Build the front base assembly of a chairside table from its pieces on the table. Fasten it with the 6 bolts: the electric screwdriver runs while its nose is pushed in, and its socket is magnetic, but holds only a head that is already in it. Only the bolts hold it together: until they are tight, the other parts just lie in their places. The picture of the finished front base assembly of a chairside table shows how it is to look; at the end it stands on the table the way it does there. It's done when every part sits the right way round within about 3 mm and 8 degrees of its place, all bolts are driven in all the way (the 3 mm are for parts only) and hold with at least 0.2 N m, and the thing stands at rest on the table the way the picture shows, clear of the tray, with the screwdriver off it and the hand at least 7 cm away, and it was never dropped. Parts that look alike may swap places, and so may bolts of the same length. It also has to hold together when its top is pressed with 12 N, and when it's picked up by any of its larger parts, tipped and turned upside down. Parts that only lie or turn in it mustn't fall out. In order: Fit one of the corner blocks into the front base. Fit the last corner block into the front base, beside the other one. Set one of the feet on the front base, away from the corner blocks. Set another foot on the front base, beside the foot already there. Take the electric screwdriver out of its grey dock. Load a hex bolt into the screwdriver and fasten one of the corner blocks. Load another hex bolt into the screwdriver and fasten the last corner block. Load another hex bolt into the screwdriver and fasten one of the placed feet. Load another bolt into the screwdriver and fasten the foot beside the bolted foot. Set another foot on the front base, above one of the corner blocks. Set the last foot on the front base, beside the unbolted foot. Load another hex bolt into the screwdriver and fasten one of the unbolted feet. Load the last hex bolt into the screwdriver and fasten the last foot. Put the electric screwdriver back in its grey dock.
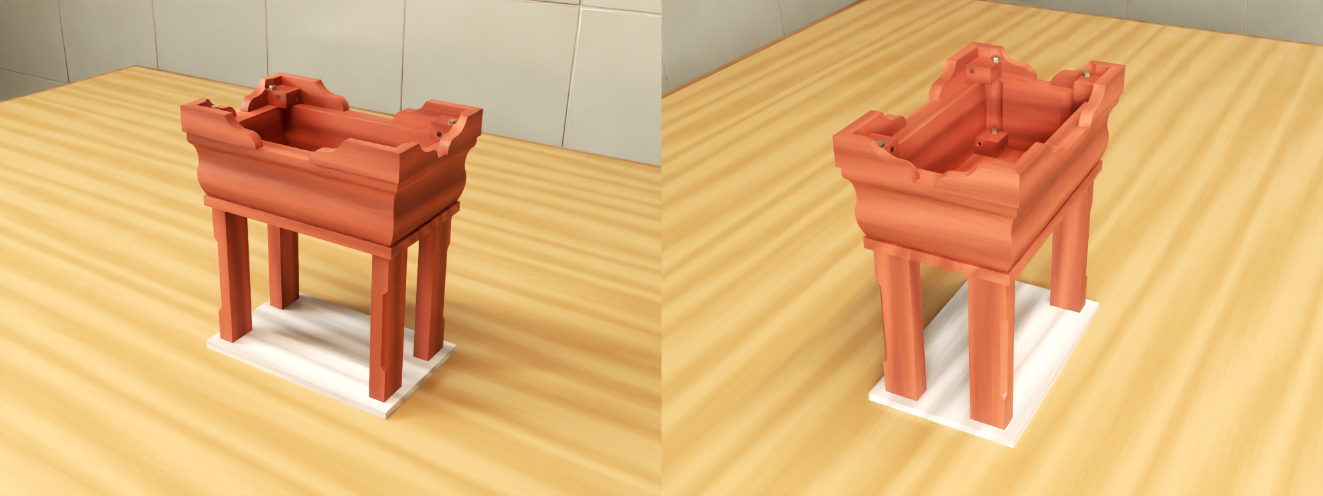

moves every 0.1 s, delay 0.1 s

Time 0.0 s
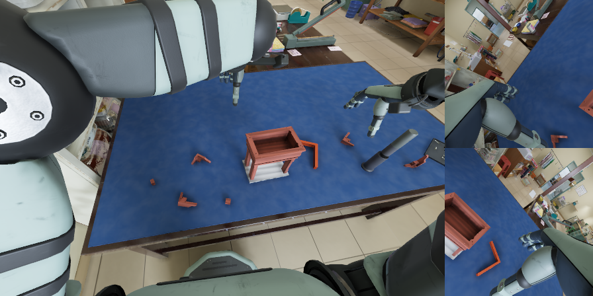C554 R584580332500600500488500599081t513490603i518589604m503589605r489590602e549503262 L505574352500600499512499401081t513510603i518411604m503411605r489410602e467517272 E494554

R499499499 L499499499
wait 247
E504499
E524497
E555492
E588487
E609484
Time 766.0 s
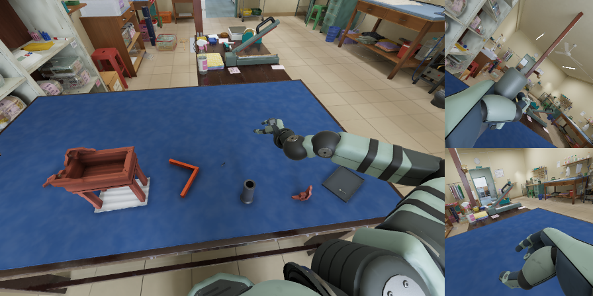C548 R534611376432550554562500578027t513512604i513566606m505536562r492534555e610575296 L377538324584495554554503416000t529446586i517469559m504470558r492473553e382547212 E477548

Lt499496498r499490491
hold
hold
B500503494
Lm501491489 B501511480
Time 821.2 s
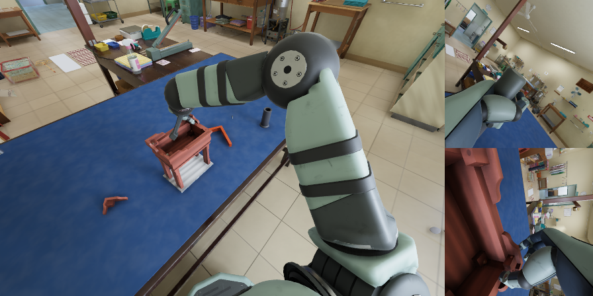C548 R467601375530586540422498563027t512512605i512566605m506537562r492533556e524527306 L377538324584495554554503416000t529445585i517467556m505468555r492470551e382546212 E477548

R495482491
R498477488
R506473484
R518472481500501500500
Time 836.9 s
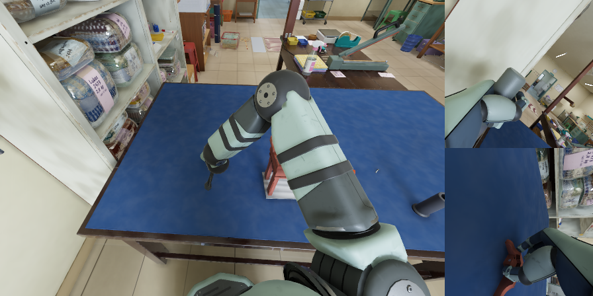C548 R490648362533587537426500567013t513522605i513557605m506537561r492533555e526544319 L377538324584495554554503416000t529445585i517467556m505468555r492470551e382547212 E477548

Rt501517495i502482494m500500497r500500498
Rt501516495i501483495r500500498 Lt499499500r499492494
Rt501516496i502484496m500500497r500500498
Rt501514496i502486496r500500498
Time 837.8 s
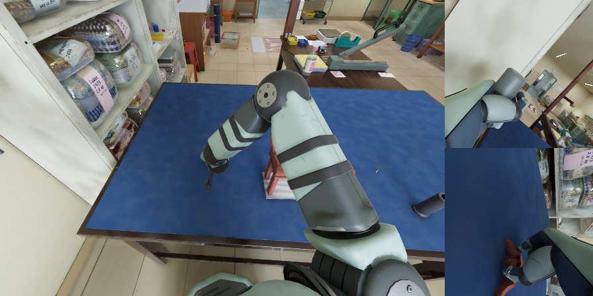C548 R490648362533587537426500567013t513521604i512557606m506537554r492534549e526544319 L377538324584495554554503416000t529445586i517467556m504468555r492470551e382547212 E477548

Rt501504499r500501501
Ri501496499m499499503r500500502 Lm501493492
Rr500499502
Rt501507499i501493499
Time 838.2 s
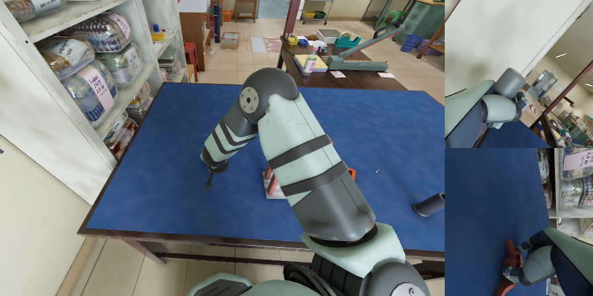C548 R490647362533587537426500567014t513520604i513557606m506537556r492535549e519541314 L377538324584495554554503416000t529445586i517467556m504468555r492470551e383546212 E477548

Rt501512498i501489497m500501499r500500499 Lt500498498
Rt501515496i502485495m500501498
Rt501512497i502487496m500500498r500501498
Rt501510498i501490498m500500498r500501498
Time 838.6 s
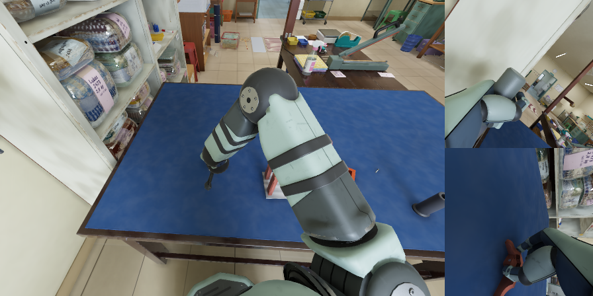C548 R490647362533587537426500567013t513521605i513556605m505537556r492535550e518541314 L377537324584495554554503416000t529445585i517467556m505468555r492470551e382546212 E477548

Ri501491498m500500498 Lt499498499
hold
Rt501508498i501492498m500501499r500501499
Rt500506499i500494499
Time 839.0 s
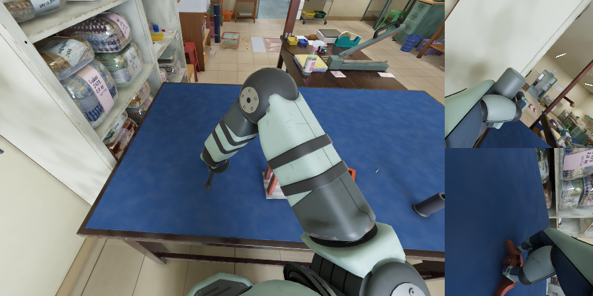C548 R490647362533587537426500567013t513521605i513556606m505537553r492536548e518541314 L377537324584495554554503416000t529445585i517467556m505468555r492470551e382546212 E477548

Rt500504499i500495499m500500502r500500501
Ri500496499m500499503r500499503
Rt500503499i501497499m500499504
Rm500500504r500499503
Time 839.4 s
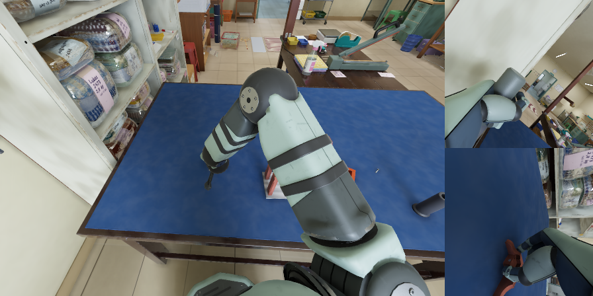C548 R490647362533587537426500567014t513521605i512557606m505537555r492535549e518541314 L377538324584495554554503416000t529445585i517467556m505468555r492470551e382546212 E477548

Rt500505499i501495499m500500503
Rt501509498i501491498m500500501
Rt501514497i502486496m500500498r500500499
Rt501518495i502482494r500500498
Ri502483495m500500497
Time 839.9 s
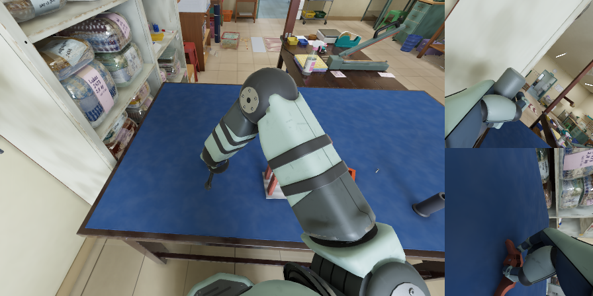C548 R490647362533587537426500567013t513522604i513556605m505537557r492535551e518541314 L377538324584495554554503416000t529445585i517467556m505468555r492470551e382546212 E477548

Rt501516495i502484495r500501498
Rt501515496i502485496m500500498r500501498
Rt501513496i502486496m500501498
Rt501512497i502487497r500501498
Rt501511498i502489497 Lm500493493
Rt501510498
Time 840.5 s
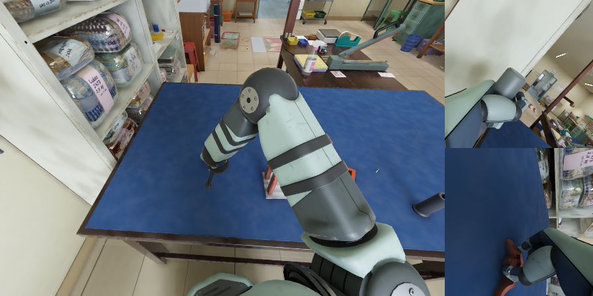C548 R490647362533587537426500567013t513522604i512556605m505538553r492536547e518541314 L377537324584495554554503416000t529445585i517467556m505468555r492470551e382546212 E477548

Rt501509498i502491498
Rt501508498i501492498r500500501
Rt500507498i500493498r500499501
Rm500500501
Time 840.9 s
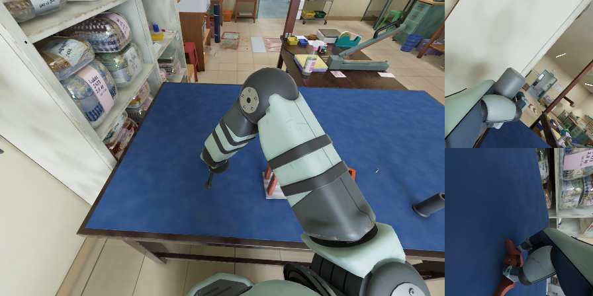C548 R490647362533587537426500567014t513521605i513556605m505538553r492537547e518541314 L377537324584495554554503416000t529445585i517467556m505468556r492470551e382546212 E477548

Rr500499501
Rt501511498i502490498
Rt501515496i502486496
Rt501516496i502484496m500500499r500501499 Lm500493492
Rt501514496i502485495
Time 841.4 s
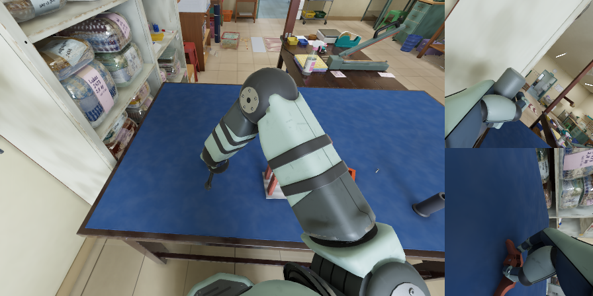C548 R490647362533587537426500567013t513522604i513557605m505538554r492535548e518541314 L377538324584495554554503416000t529445585i517467556m505468556r492470551e382546212 E477548

Rt501513497i502487496
Rt501511498i502489497
Rt501510498i502490498
hold
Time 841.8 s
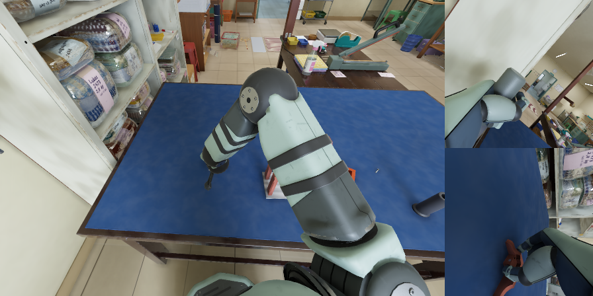C548 R490647362533587537426500567013t513521604i512556605m505538553r492536547e518541314 L377538324584495554554503416000t529445585i517467556m505468555r492470551e382546212 E477548

Rt500509498i501491498
Rt500507498i500493498
Rt500505499i500495499m500500501r500499501
Rt500504499m500500502r500499502
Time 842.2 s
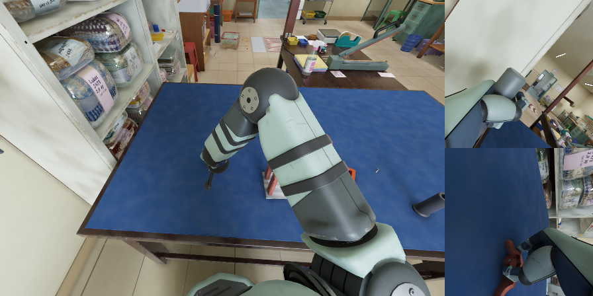C548 R490647362533587537426500567014t513521605i512556606m505538553r492536547e518541314 L377537324584495554554503416000t529445585i517467556m505468555r492470551e382546212 E477548

Rt500506499m500499503r500499503
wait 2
Lt499499500
Rt501505499m500500501
Li502495492
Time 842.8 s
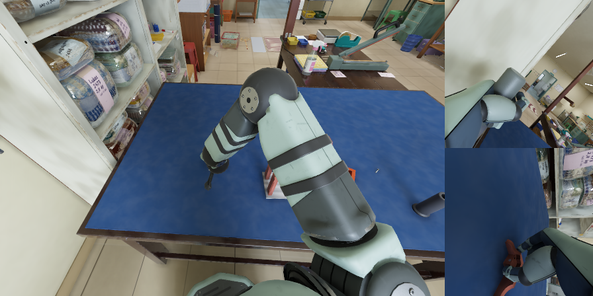C548 R490647362533587537426500567013t513521605i512557606m505536556r492535550e518541314 L377538324584495554554503416000t529445586i517467556m505468555r492470551e382546212 E477548

Ri501495499 Lt499498499
Rt500504499m500500501r500500501
hold
Rt500505499 Lt499498498i501494492
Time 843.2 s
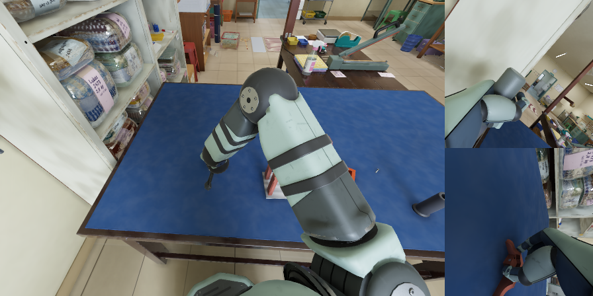C548 R490647362533587537426500567013t513521605i513557606m505536557r492535550e518541314 L377538324584495554554503416000t529445586i518467556m505468555r492470551e382546212 E477548

Rt500507499i501493499
Rt500509498i501491498m500501499r500500499
Rm500501498r500500498 Li500494492
Rt500507499i501493498
Rt500505499i501494498
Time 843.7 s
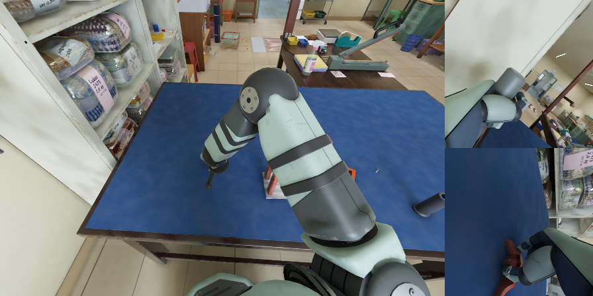C548 R490647362533587537426500567013t513521604i513557606m505537556r492535550e518541314 L377537324584495554554503416000t529445585i517467556m505468555r492470551e382546212 E477548

Ri500495499
Rt500506499m500500501r500500501
Rt501510498i501491498
Rt501509498m500500499r500500499 Lt500498499
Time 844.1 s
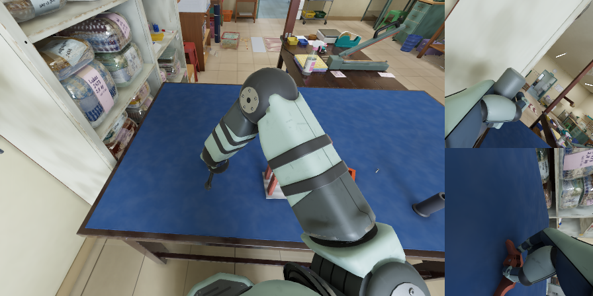C548 R490647362533587537426500567014t513521605i512557606m505537555r492535549e518541314 L377538324584495554554503416000t529445585i517467556m505468555r492470551e382546212 E477548

Rt500507498i501492498
Rt500506499i501493499
Ri501494499m500500501
Rr500500501
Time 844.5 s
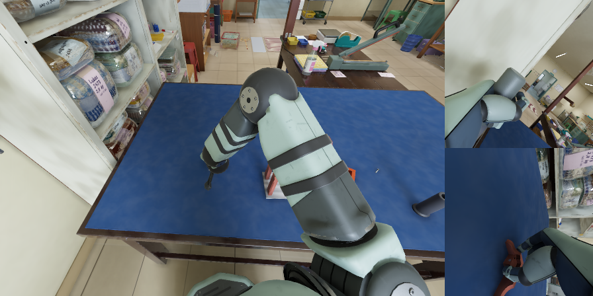C548 R490647362533587537426500567014t513521604i512557606m505537554r492535548e518541314 L377538324584495554554503416000t529445585i517467556m505468555r492470551e382546212 E477548

Rt500505499
Rt501504499i501496499m500500501
Rt500503499m500500502r500500502
Ri500497499m500500503r500499502
Rt500505499i500495499r500499502
Rt501510498i501491498m500500501
Rt501514497i502486496m500500498r500501498
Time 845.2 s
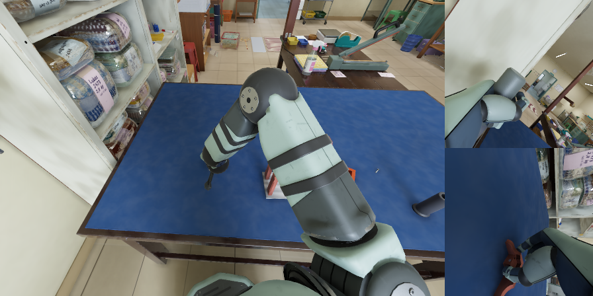C548 R490647362533587537426500567014t513521604i512557606m506537558r492534551e518541314 L377538324584495554554503416000t529445585i517467556m505468555r492470551e382546212 E477548

Rr500500498
Rm500500497r500500498
Rt501511497i502489497r500501498
Rt501510498i502490498m500500498r500501498
Rt500509498i501491498m500501498
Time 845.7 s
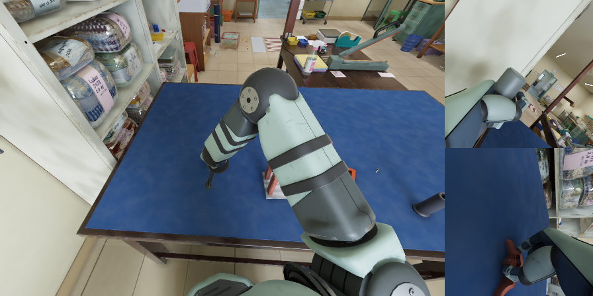C548 R490647362533587537426500567013t513522604i513556605m506537555r492535549e518541314 L377538324584495554554503416000t529445585i517467556m505468555r492470551e382546212 E477548

Rr500501499
Rt501508498i501492498
Rt501506499i501493499
Ri501494499m500499501r500499501
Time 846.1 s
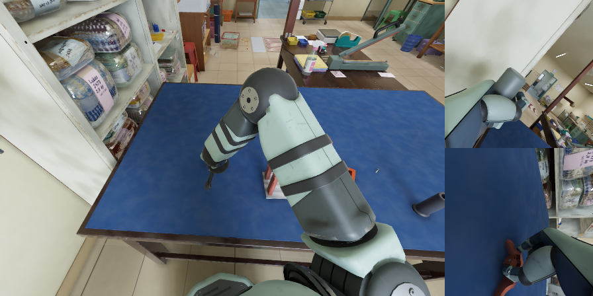C548 R490647362533587537426500567014t513521604i512557606m506538553r492536547e518541314 L377538324584495554554503416000t529445585i517467556m505468555r492470551e382546212 E477548

Rt500505499m500499502r500499502
Rt500504499i501495499m500499503
Ri501496499m500500503r500499502
Rt500503499m500500503r500499502
Ri500496499r500499502
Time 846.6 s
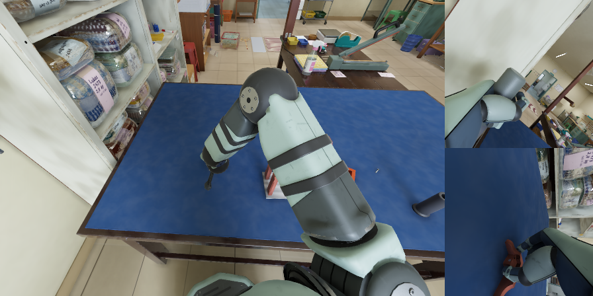C548 R490647362533587537426500567014t513521604i513557606m506537556r492535550e518541314 L377538324584495554554503416000t529445585i517467556m505468555r492470551e382546212 E477548

Rt500507499i500493499
Rt501512498i501489497m500500499r500501500
Rt501514497i502487496m500500498r500501498
Rt501513497m500500497
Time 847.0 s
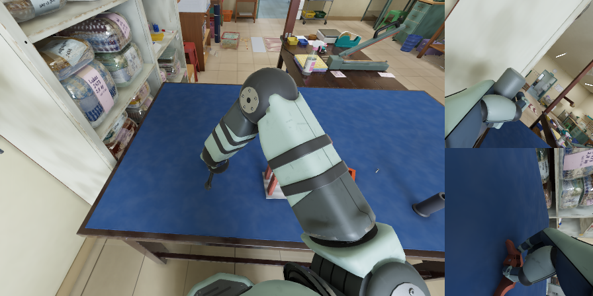C548 R490647362533587537426500567013t513521605i512556606m506537557r492535551e518541314 L377538324584495554554503416000t529445585i517467556m505468555r492470551e382546212 E477548

Rt501510498i502491498r500500498
Rt500508498i501493498m500501498r500501498 Lt499498499
hold
Rt500507498
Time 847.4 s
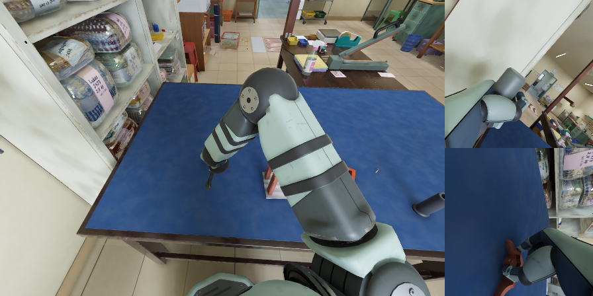C548 R490647362533587537426500567013t513521605i513556605m506537554r492536548e518541314 L377537324584495554554503416000t529445586i517467556m505468555r492470551e382546212 E477548

Rt501508498
Rt501510498i501490498 Li501495491
Rt501514496i502486496
Rt501515496i502485496m500500499 Lt499498498
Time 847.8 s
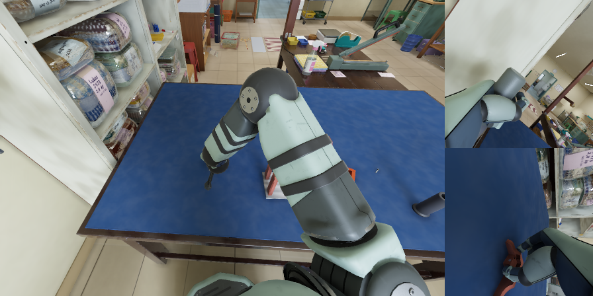C548 R490647362533587537426500567013t513521604i512556605m506538554r492536548e518541314 L377538324584495554554503416000t529445586i517467556m505468555r492470551e382546212 E477548

Ri502486496r500500499
Rt501513497i502487497
Rt501512497i502488497
Rt501511497
Rt501509498i502490497 Li501494492
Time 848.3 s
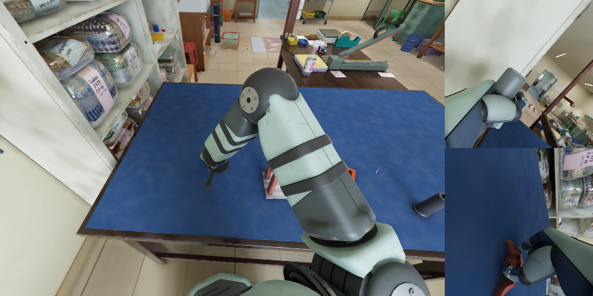C548 R490647362533587537426500567013t513522604i512556606m506538553r492536547e518541314 L377538324584495554554503416000t529445585i517467556m505468555r492470551e382546212 E477548

Rt500508499i501492498
Rt500507498i501493498r500500501
Rt501509498i501492498m500500501 Lt500498499
hold
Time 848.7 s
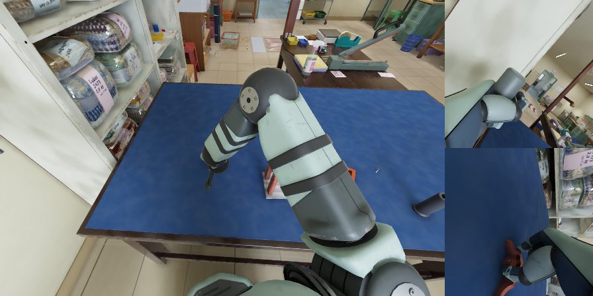C548 R490647362533587537426500567014t513521605i513556605m506538553r492536547e518541314 L377537324584495554554503416000t529445585i517467556m505468555r492470551e382546212 E477548

Rt501511498i501490498
Rt501512497i502489497
Ri502488497m500500499r500500499 Lt499498499
Rt500510498i501490497 Lm500494491
